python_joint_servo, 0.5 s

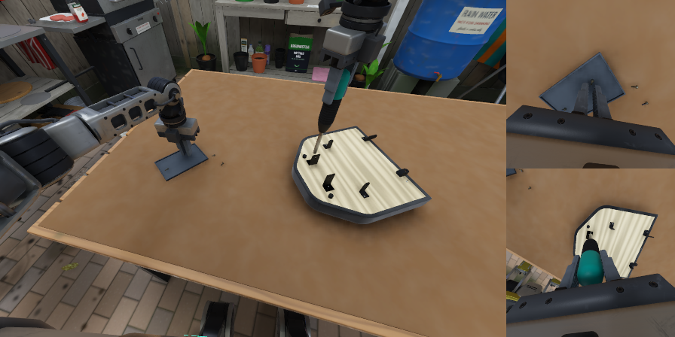R joints 119 25 -116 77 -62 84 1, 516 -141 270, 0 1 -100, 69 -72 0, 35. L joints 65 31 -69 59 -112 85 20, 560 257 26, 0 0 -100, -10 -100 0, 10. Torso joints 378. Base. Head 4 50. Camera 117 5 486, 64 4 -77, 7 -100 0
right.servo_j([2.073, 0.432, -2.027, 1.338, -1.076, 1.467, 0.015])
right.gripper.move(0.035)
left.servo_j([1.138, 0.545, -1.211, 1.032, -1.948, 1.488, 0.340])
left.gripper.move(0.010)
torso.move(0.378)
base.move(0.000, 0.000, 0.000)
head.move(0.069, 0.873)

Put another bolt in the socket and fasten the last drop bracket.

right.servo_j([2.075, 0.432, -2.026, 1.339, -1.077, 1.467, 0.015])
right.gripper.move(0.025)
left.servo_j([1.123, 0.531, -1.218, 1.003, -1.953, 1.462, 0.317])
head.move(0.067, 0.873)
